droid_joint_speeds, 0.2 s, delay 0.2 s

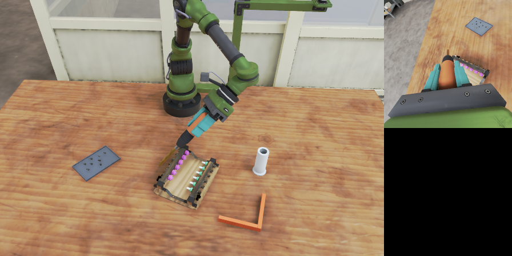R joints -13 19 24 98 -87 98 -79, 423 78 252, 35 -66 -66, -93 -31 -19, 32. Camera 1109 109 884, -74 -4 -68, -6 100 0

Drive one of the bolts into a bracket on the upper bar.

[-0.11, 0.43, -0.45, 0.11, -0.61, 0.23, 0.06, 0.83]
